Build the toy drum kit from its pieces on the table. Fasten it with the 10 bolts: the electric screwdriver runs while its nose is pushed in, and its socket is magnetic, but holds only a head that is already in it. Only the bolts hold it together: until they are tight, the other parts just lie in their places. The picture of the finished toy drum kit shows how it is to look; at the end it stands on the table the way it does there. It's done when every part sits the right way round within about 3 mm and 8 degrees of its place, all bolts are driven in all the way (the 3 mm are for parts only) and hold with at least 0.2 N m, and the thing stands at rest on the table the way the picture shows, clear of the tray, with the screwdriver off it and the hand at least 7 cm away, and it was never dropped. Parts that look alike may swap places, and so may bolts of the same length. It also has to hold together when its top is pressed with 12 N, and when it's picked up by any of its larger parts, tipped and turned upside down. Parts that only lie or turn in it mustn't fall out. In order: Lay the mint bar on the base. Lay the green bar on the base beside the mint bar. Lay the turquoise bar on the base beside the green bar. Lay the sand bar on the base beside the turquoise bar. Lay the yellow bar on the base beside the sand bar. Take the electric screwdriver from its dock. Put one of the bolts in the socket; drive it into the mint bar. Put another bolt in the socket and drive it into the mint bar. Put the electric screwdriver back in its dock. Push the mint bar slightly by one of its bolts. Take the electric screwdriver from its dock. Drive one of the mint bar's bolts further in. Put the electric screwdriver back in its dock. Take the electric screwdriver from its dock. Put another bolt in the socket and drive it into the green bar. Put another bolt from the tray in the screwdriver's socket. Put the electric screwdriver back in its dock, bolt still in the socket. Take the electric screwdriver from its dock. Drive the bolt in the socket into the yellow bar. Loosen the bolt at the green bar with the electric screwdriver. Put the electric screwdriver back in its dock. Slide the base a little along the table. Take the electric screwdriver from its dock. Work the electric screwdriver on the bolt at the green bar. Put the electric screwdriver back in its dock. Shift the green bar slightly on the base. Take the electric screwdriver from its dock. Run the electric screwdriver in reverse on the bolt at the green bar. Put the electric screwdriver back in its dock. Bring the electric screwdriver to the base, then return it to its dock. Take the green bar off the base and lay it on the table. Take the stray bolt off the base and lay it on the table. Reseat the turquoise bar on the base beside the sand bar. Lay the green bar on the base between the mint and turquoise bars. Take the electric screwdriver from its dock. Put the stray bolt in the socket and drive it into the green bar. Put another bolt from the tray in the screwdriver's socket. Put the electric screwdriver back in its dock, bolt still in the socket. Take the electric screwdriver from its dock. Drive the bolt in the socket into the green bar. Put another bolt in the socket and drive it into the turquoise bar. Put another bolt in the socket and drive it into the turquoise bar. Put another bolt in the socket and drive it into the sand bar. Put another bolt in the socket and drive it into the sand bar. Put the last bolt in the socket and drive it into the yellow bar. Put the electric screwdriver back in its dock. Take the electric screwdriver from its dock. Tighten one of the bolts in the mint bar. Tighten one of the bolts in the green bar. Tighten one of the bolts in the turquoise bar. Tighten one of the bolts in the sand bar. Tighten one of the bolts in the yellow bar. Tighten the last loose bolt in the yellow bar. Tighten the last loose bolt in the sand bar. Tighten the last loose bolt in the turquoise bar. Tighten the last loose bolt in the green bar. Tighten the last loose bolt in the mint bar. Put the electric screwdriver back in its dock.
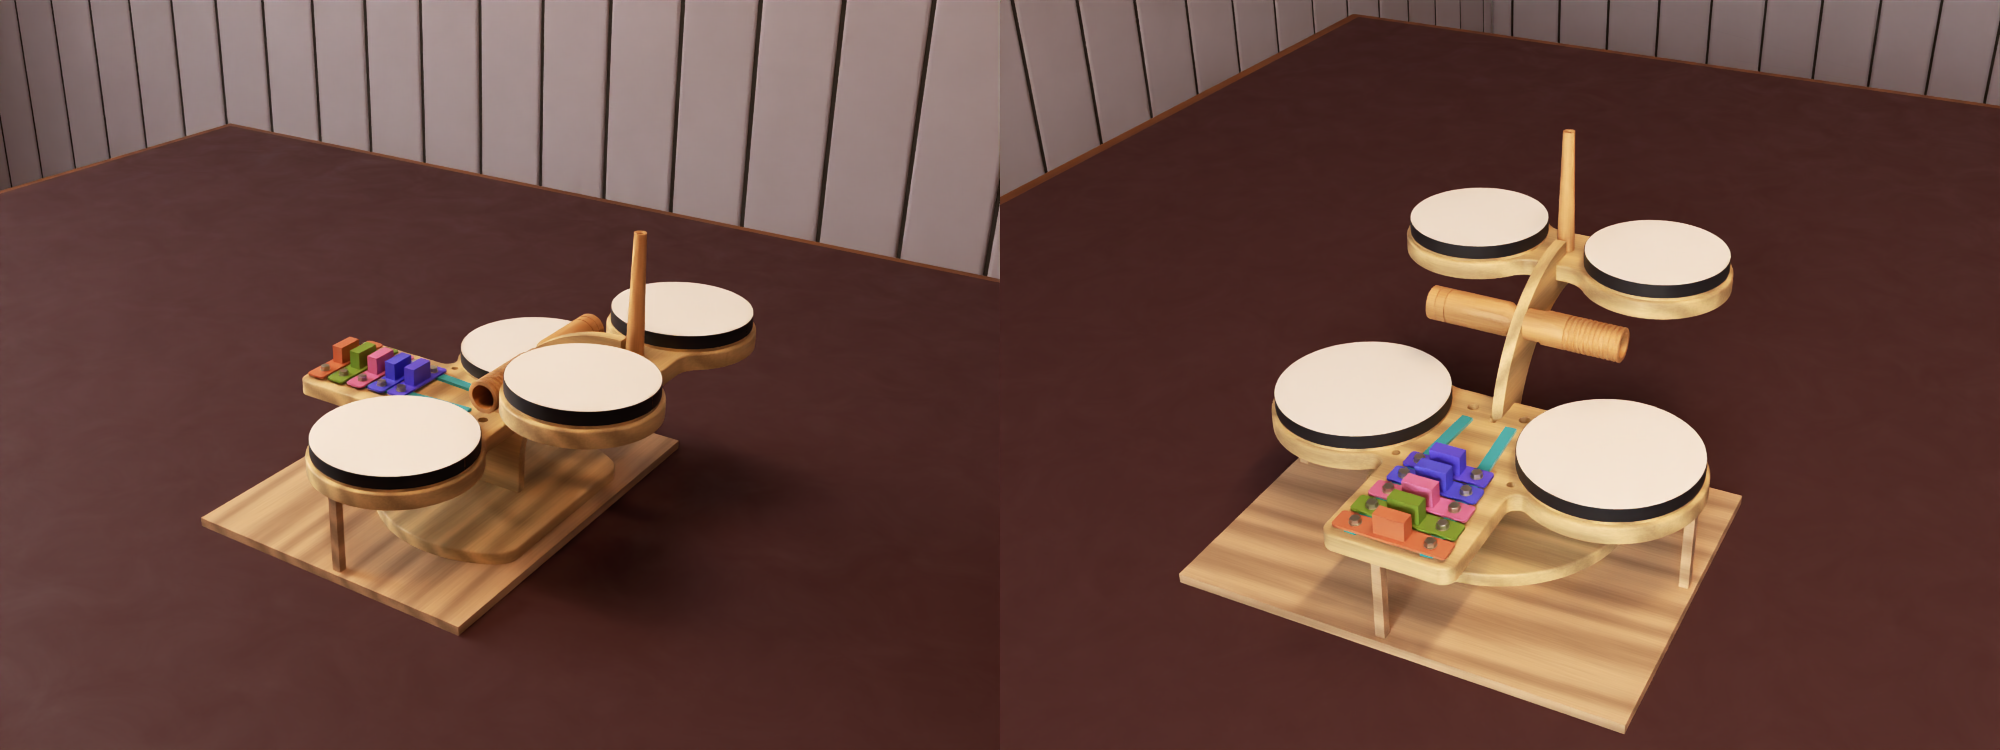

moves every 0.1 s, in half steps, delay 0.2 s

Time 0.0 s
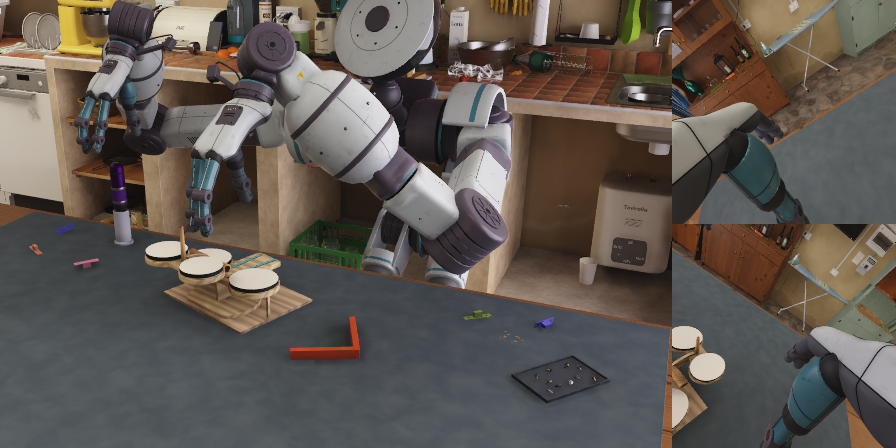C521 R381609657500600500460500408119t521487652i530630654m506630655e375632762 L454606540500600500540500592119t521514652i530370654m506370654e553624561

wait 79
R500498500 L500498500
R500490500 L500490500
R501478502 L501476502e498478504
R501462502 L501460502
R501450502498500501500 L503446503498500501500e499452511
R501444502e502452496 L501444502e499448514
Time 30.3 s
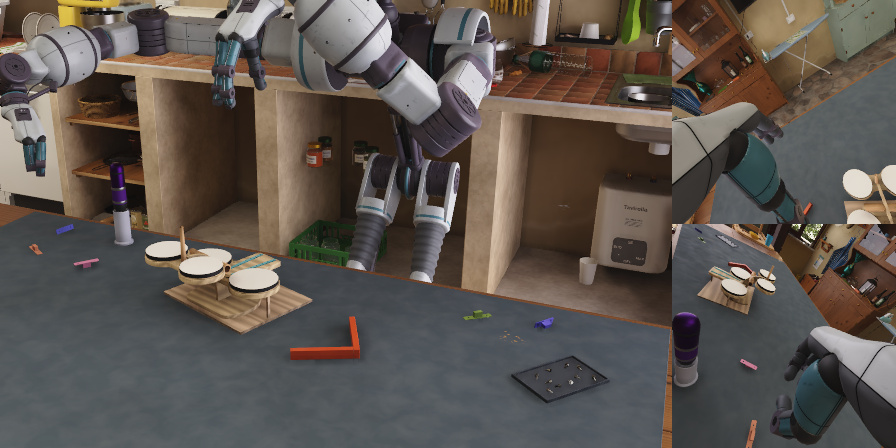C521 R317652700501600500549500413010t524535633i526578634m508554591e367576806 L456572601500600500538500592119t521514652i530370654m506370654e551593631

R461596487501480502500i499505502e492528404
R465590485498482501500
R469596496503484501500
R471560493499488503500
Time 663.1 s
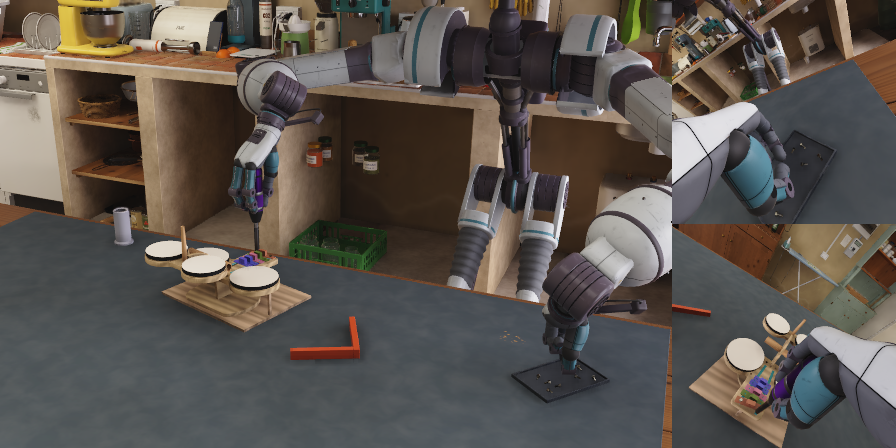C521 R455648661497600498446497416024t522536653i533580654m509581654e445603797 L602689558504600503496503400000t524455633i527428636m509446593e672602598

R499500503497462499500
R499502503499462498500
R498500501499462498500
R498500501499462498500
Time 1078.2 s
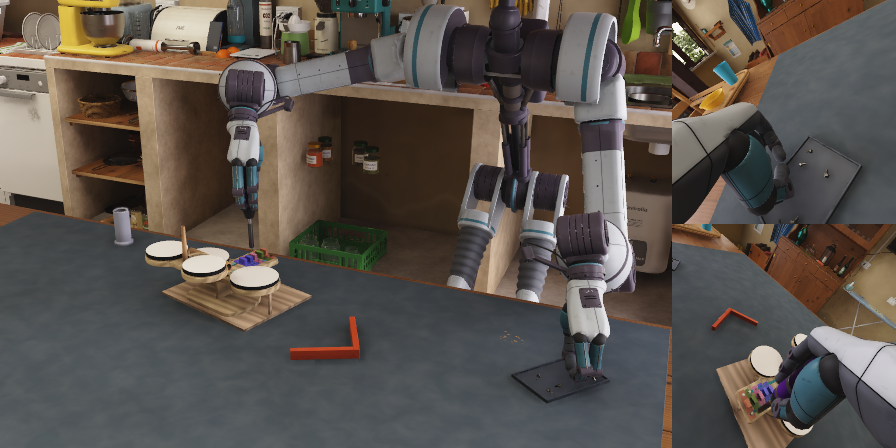C521 R451645660503600500490500401025t522536653i533579654m509583654e448611798 L605689550497600497496503600000t524455633i527428635m508446593e657689665

R502500499
R502500499
hold
hold
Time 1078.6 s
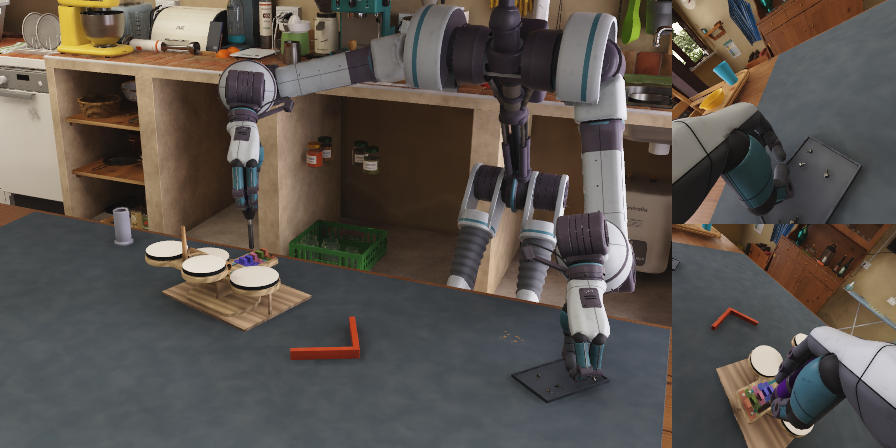C521 R452646660503600500490500401025t522536653i533579654m509583654e448612798 L605689550497600497496503600000t524455633i527428635m508446593e657689665

hold
hold
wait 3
R500500500
hold
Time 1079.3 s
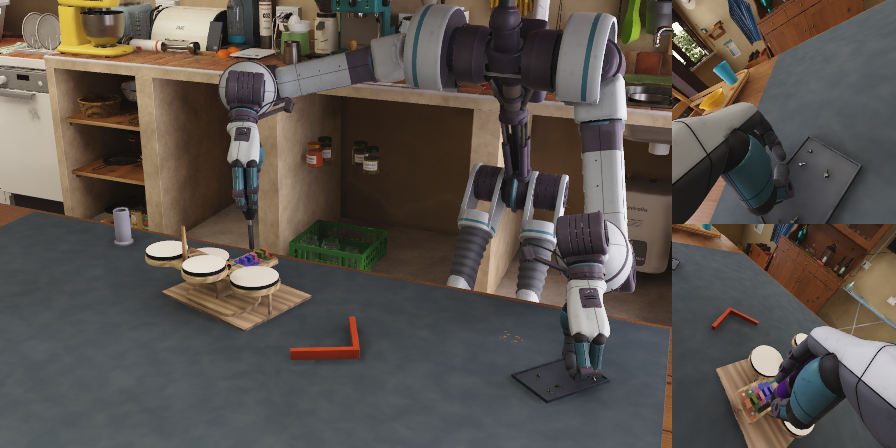C521 R452646660503600500490500401025t522536653i533579654m509583654e448612798 L605689550497600497496503600000t524455633i527428635m508446593e657689665

R501500502500502500500
R501500502
R500500500
R500500500
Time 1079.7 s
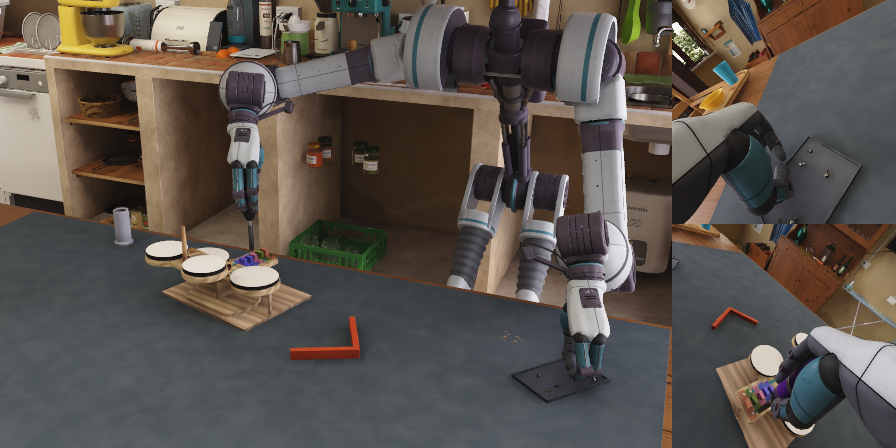C521 R452646660503600500489500401025t522536653i533579654m509583654e448612798 L605689550497600497496503600000t524455633i527428635m508446593e657689665

hold
hold
Ri499492497
hold
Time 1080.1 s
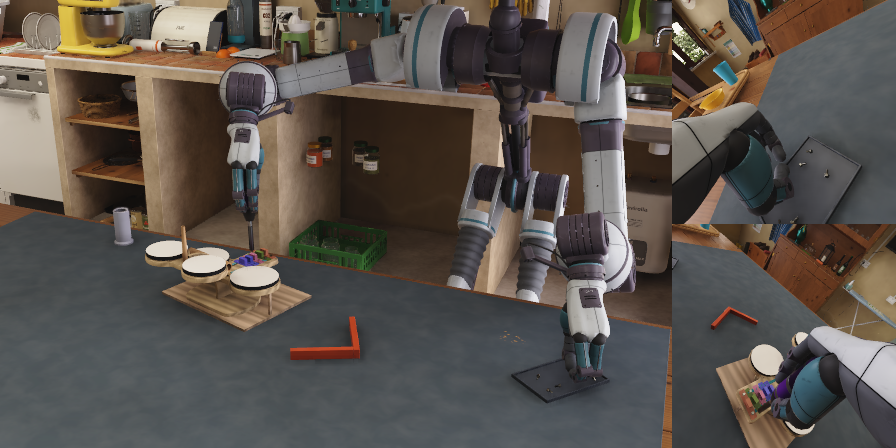C521 R452647660503600500489500401025t522536653i533579654m509583654e448612798 L605689550497600497496503600000t524455633i527428635m508446593e657689665

hold
Rt501526492
Rt501527491
R500500500500498500500i498492498
Rm500482493
hold
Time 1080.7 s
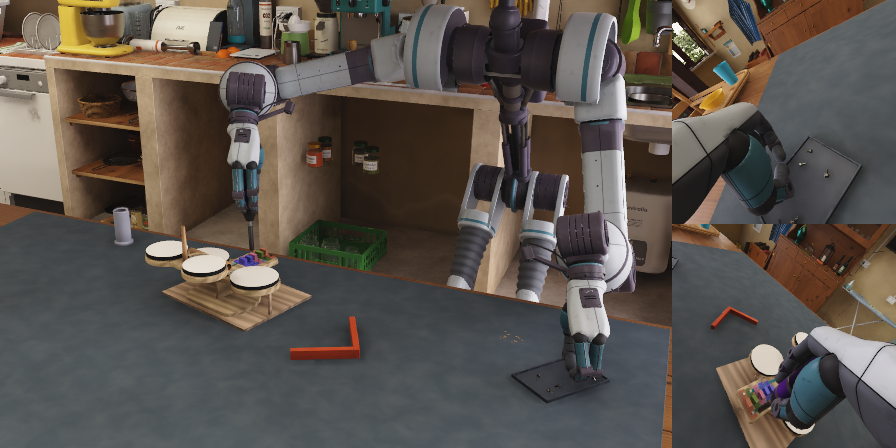C521 R452647660503600500489500401024t522536653i533578654m509583654e448612798 L605689550497600497496503600000t524455633i527428635m508446593e657689665

Rt501526491
Rm499483493
hold
Rt501526492
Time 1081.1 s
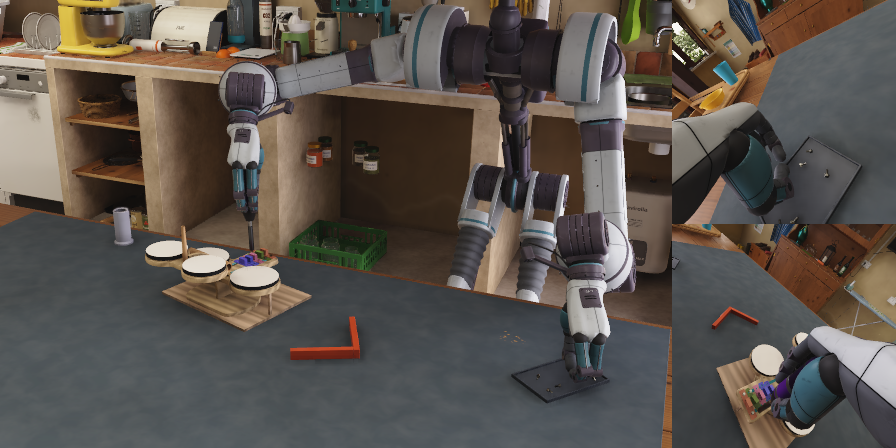C521 R452647660503600500490500401025t522536653i533579654m510583654e448612798 L605689550497600497496503600000t524455633i527428635m508446593e657689665

hold
Rt501525492
Ri499492498
Re498492501
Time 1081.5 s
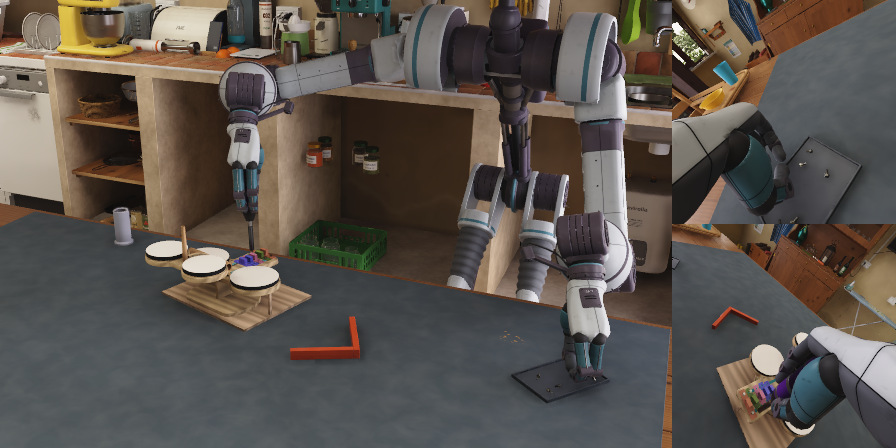C521 R452647660503600500490500401025t522535653i533579654m510583654e448612798 L605689550497600497496503600000t524455633i527428635m508446593e657689665

hold
Ri499493498m499484493
hold
Rt501524492
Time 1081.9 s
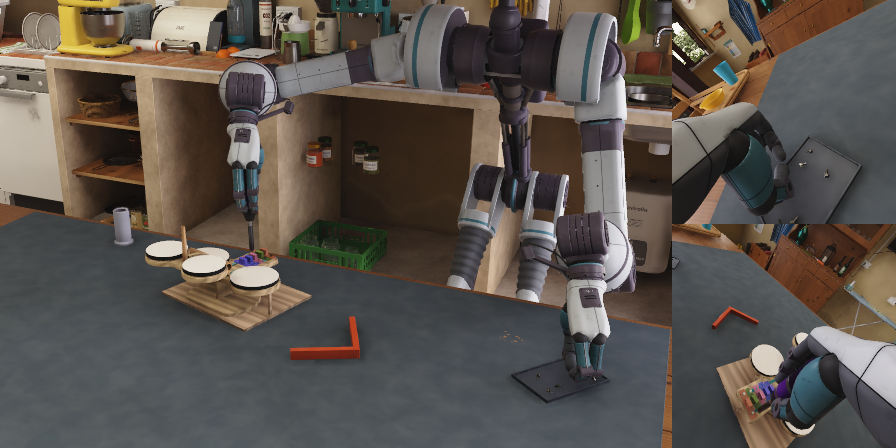C521 R452647660503600500490500401025t522535653i533578654m510583654e448611798 L605689550497600497496503600000t524455633i527428635m508446593e657689665

hold
R499498498
R500496496t501525492
R502496492
